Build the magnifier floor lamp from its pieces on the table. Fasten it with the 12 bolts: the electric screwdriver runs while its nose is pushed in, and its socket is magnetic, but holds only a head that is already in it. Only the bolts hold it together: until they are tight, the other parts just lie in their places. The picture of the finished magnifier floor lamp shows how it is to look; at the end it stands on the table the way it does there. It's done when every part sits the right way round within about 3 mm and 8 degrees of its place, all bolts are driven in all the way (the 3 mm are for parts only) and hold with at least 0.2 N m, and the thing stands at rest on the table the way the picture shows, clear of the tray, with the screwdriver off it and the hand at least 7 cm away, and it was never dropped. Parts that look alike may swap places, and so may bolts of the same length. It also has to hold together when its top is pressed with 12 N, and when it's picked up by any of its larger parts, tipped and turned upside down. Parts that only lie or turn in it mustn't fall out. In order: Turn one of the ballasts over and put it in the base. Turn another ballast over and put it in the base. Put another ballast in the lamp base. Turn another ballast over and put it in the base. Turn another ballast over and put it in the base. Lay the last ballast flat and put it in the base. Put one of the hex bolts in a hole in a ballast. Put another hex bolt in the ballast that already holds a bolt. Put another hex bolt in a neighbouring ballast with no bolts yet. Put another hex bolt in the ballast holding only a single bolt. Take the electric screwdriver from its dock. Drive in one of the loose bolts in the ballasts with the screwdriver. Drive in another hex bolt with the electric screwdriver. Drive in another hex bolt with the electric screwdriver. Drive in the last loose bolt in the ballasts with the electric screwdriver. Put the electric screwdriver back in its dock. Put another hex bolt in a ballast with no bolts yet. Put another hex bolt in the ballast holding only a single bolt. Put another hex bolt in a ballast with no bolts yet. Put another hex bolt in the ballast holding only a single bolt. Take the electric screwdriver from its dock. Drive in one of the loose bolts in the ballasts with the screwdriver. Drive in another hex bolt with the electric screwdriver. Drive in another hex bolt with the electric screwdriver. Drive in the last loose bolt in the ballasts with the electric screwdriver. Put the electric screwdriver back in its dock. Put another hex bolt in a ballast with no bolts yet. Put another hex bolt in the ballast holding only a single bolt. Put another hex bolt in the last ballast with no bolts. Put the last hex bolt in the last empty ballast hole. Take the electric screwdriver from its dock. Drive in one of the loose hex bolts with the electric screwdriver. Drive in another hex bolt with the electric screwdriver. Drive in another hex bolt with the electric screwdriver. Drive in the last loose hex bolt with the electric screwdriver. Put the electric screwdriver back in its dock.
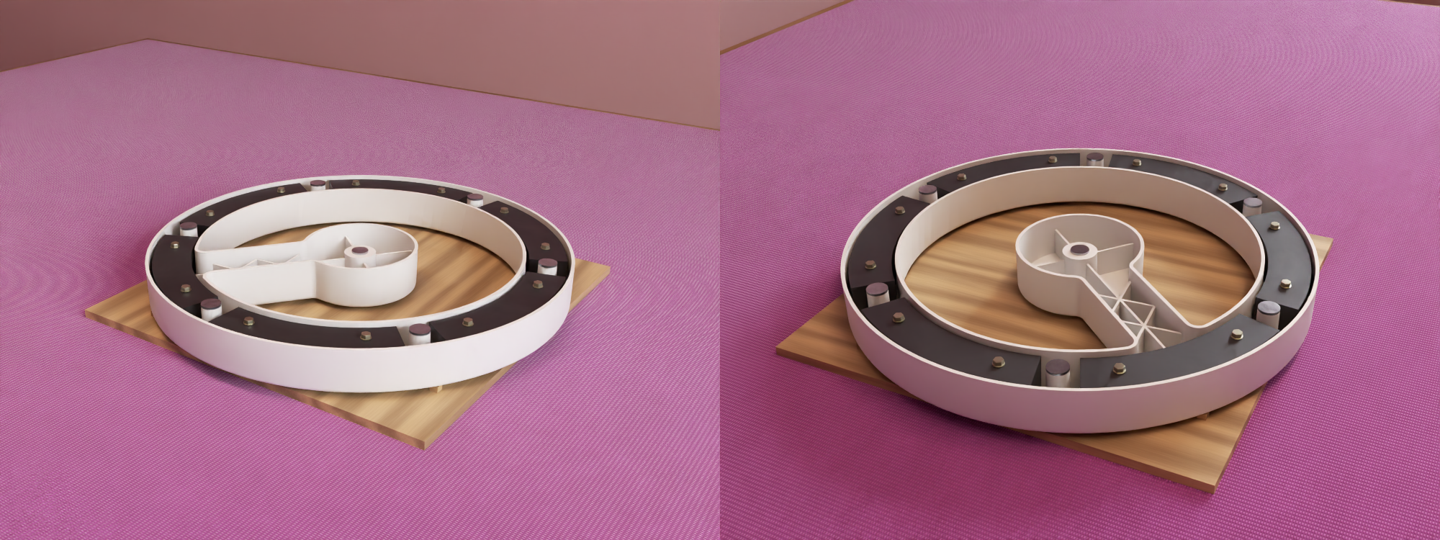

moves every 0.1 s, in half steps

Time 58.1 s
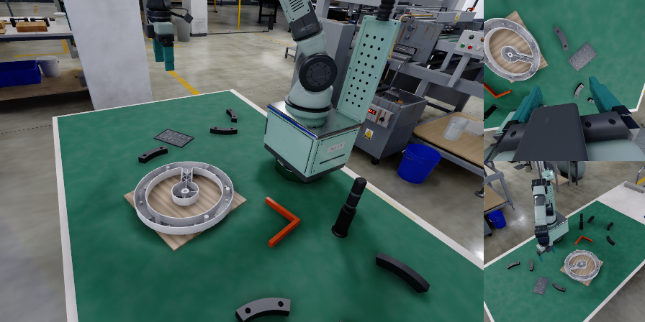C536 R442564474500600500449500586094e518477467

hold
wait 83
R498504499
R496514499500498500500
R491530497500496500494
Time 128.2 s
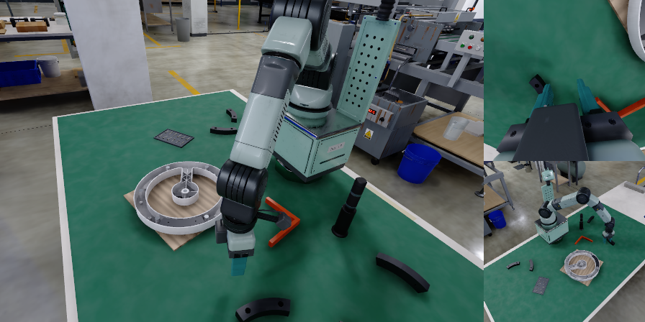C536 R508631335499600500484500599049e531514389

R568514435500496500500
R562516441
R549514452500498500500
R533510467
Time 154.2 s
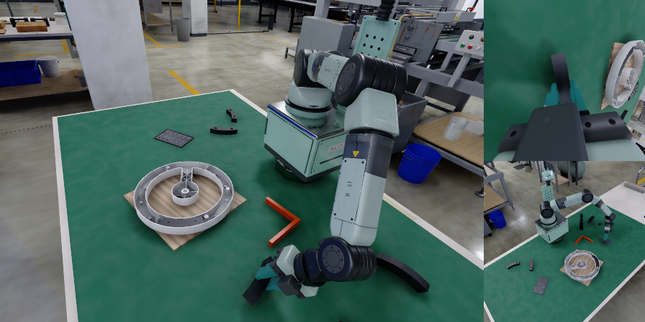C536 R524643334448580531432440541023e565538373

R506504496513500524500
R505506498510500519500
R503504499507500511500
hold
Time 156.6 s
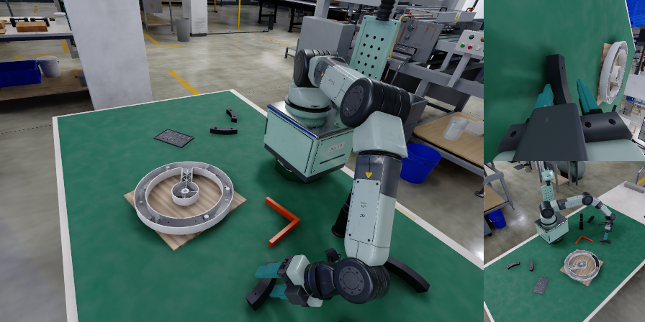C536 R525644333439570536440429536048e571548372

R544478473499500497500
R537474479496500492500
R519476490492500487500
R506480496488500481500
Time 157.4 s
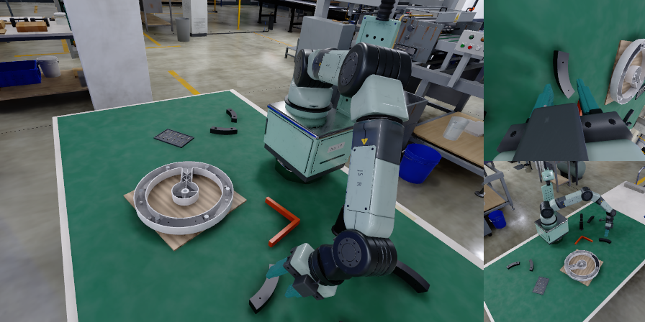C536 R531637329458588525425452545048e565531375

R489502507482500468504
R489502507482500468500
R489502507481500470500
R490502505481500470500
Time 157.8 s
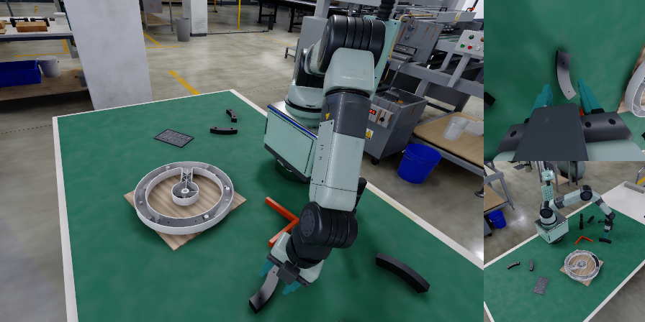C536 R529638331479597512416476550052e551522379

R492500504484500473500
R492500504487500476500
R494502504490500481500
R497502503494500487500
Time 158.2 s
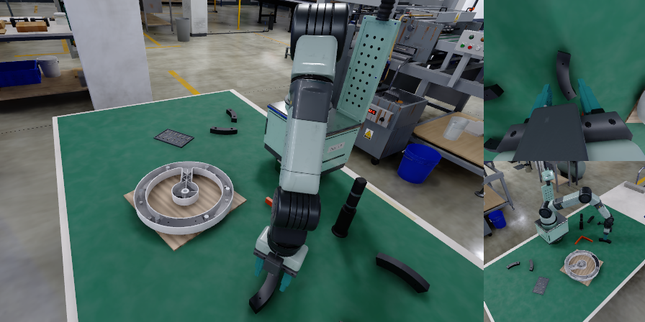C536 R527638332497600502414496551052e538518384

R500500500496500494503
hold
R500500500501500498495
hold
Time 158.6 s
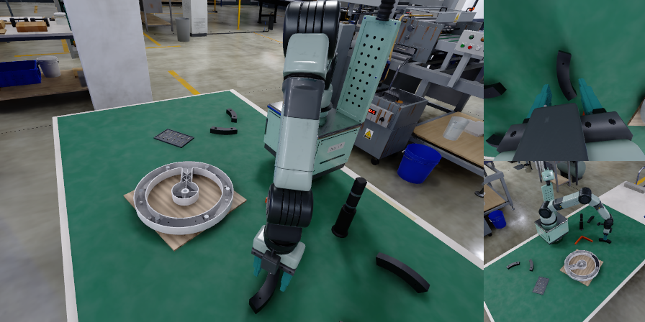C536 R527638332500600500414500551055e536518385

R500500500500500500500
R500500500
hold
hold
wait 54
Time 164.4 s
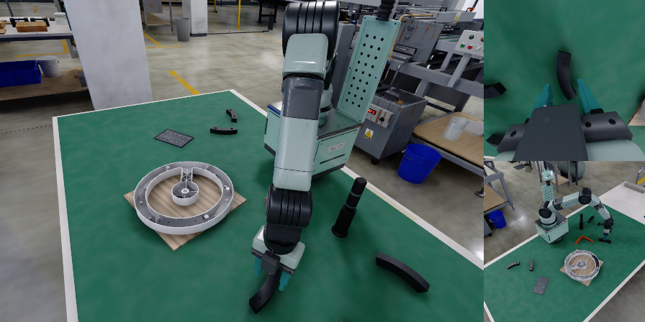C536 R527638332500600500414500551050e535518385

R500500500500500500503
R500506500
R500512500500500500493
R500522500
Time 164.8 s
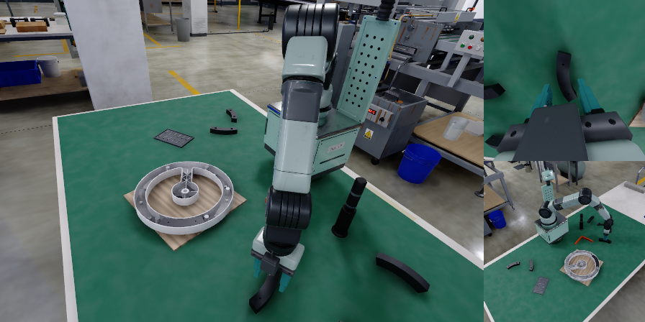C536 R527640332500600500414500551046e535519385

R502532501500500500492
R502532501
R501526498
R501518498
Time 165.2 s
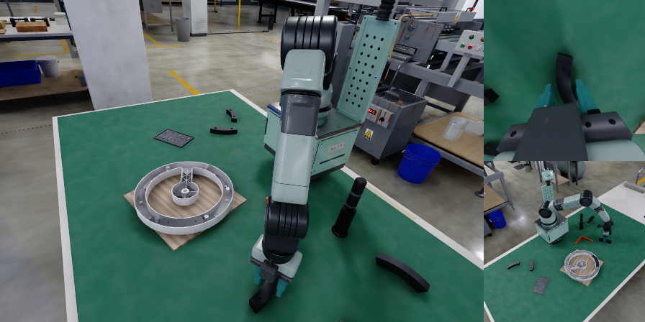C536 R527646332500600500414500551044e535524383

R500510500
hold
hold
R500500500500502500460
R500500500500502500460
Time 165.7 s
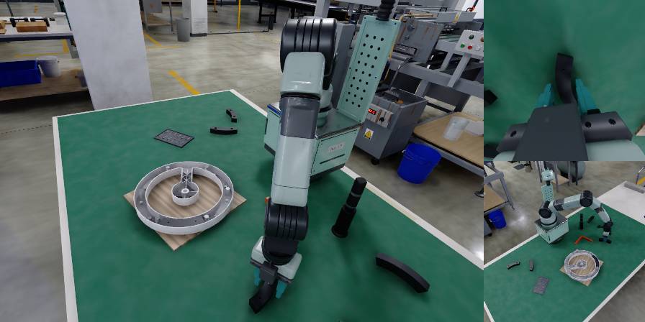C536 R527647332500600500414500551044e535525382

R500500500500500500460
R500500500500500500462
hold
hold
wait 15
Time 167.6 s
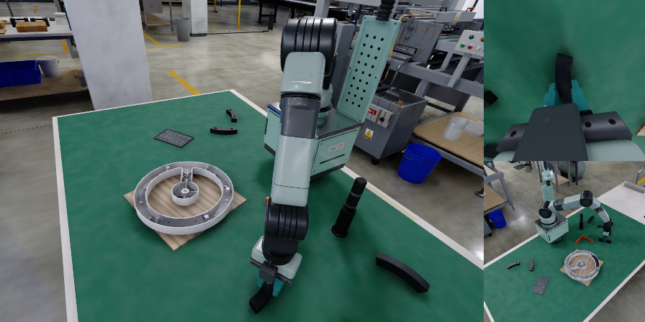C536 R527647332500600500414500552028e535524382

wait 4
R500496500
R499490502
R494480511
R487470523500498500500
R478460543500496500500
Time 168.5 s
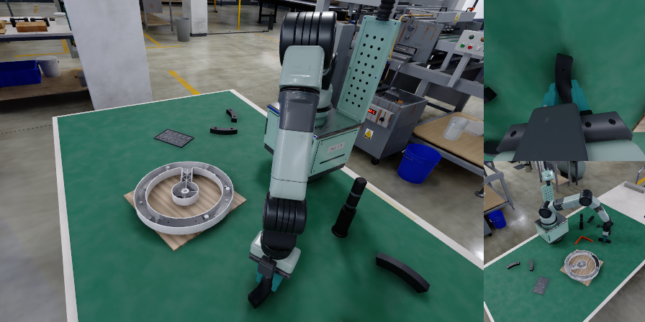C536 R526644334500600500414500551028e534521384

R469456561500496500500
R460460575500496500500
R456466586500496500500
R455474590500496500500
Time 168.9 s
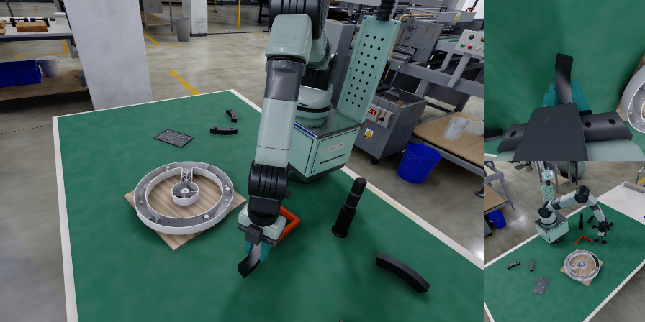C536 R519636349500600499412500548028e529509393

R451478595500496500500
R454484592502494501500
R451488595502494501500
R451494595
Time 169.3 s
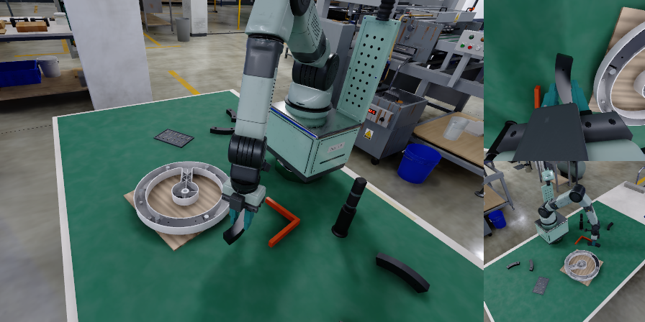C536 R508633370499600499411500545028e521501404

R454500592501496498500
R459504585500494500500
R465506574
R474504554502498501500
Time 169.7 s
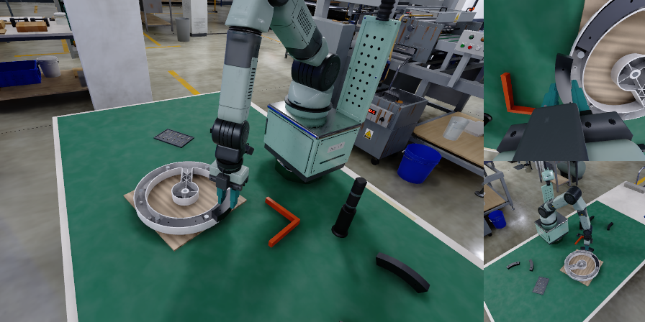C536 R499634388500600499409500542028e513499414

R483502534
R491500518
hold
hold
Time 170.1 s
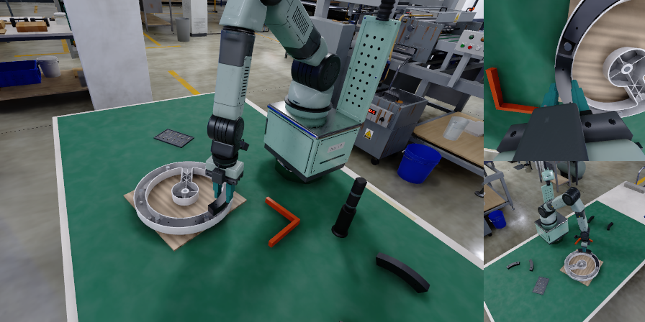C536 R497635393500600500409500542028e511499416

R500498500
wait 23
R498500499
R497502501
R499504502501500498500
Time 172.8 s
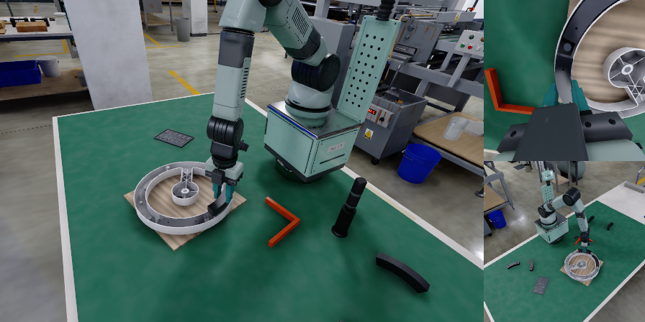C536 R497636393500600500409500542028e511500416

R500506500
R500508500
R500508500
R500508500
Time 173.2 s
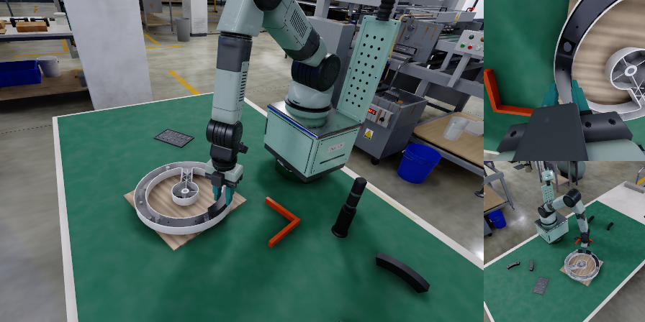C536 R497638393501600500409500542028e509501415

R498508499
R500508500
R500508500
R500506500
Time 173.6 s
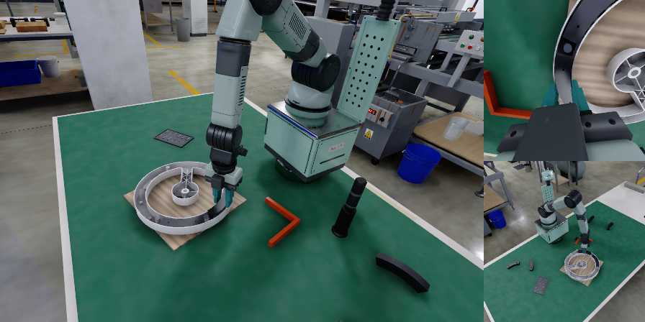C536 R497640393501600500409500542028e509503414

R500504500
hold
R500498500
hold
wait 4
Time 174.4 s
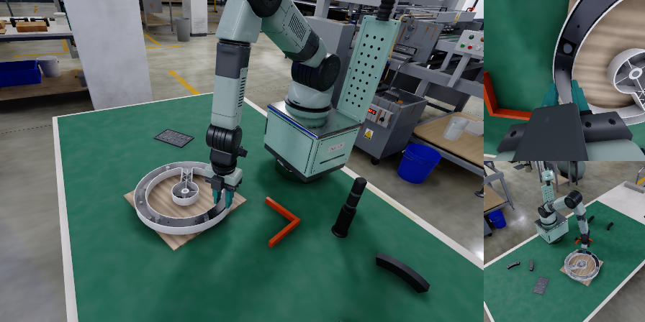C536 R497641393501600500409500542028e508504413

R500498500500500500515
R500500500500500500514
hold
hold
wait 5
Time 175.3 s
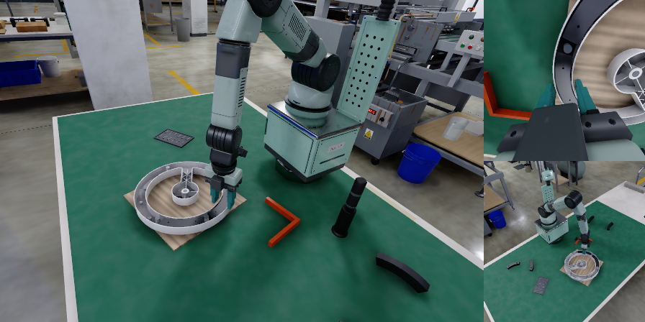C536 R497641393501600500409500542042e508504413

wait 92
R501496498
R501492498
R508484490500496500500
R518478481500492500500
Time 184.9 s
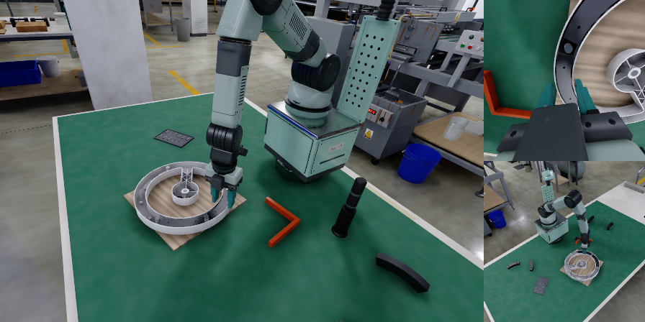C536 R497639392501600500409500541042e509503414

R532472465500486500500
R544472450500480500504
R555474435500474500500
R561478431500472500500
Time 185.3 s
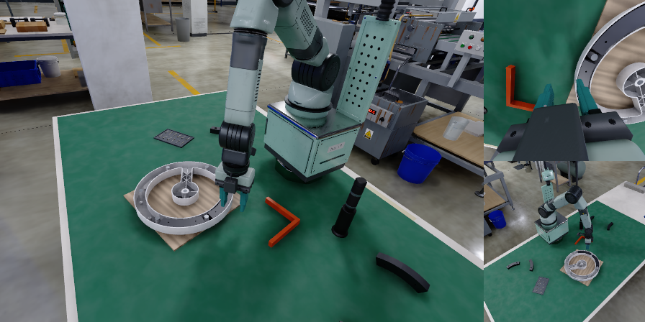C536 R506633382500600500404500527046e517499410

R564482429500472500500e537496473
R566484424500470500500
R566486424500470500500
R568488423500470500500
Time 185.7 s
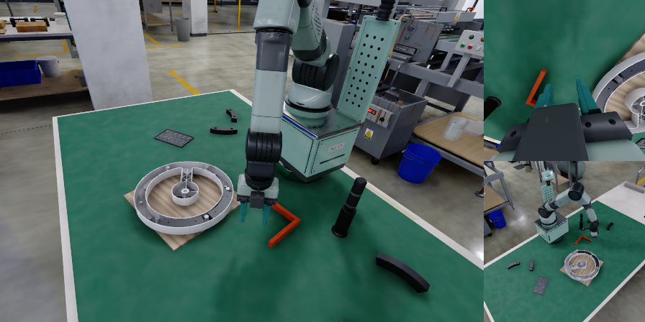C536 R520630366500600500400500506046e525499404

R568492423500470500500
R566494424498470499500
R566494422498468499500
R563498425500470500504
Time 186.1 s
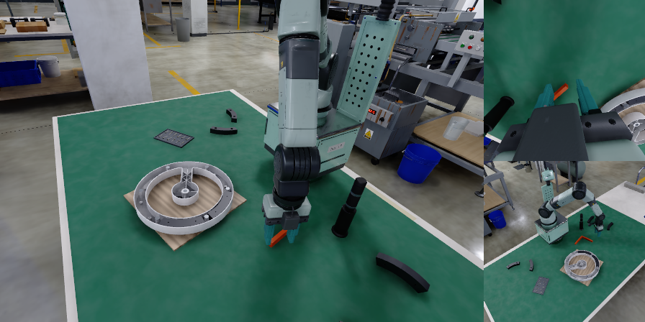C536 R534628349500600500401500483046e532503397

R564500423500470500500
R566502424498470499500
R566504424498470499500
R570506425500470500500
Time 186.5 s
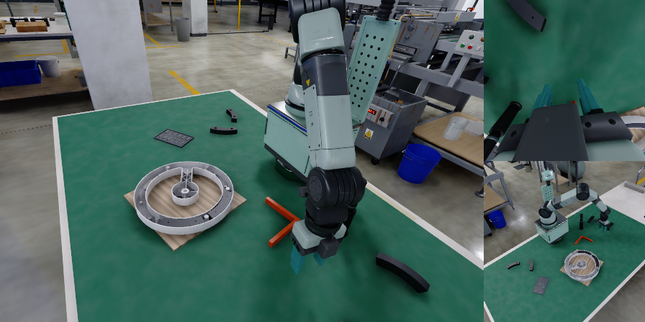C536 R548629333500600500408500462050e538511388

R567508426499470502500
R568510425497470501500
R563514427498470499500
R566516424500470500500
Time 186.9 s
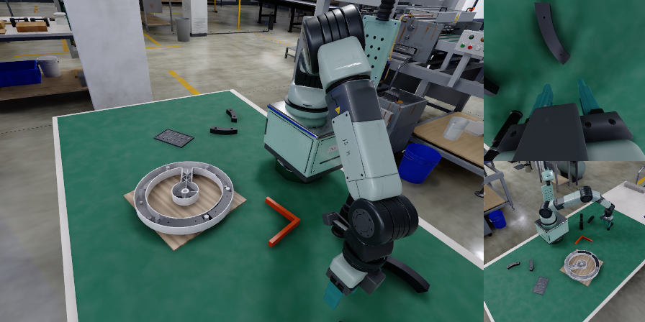C536 R563631317500600500419500442050e546523380

R558516434500474500500
R550514444498478499500
R536512458498482499500
R525508473498488499500
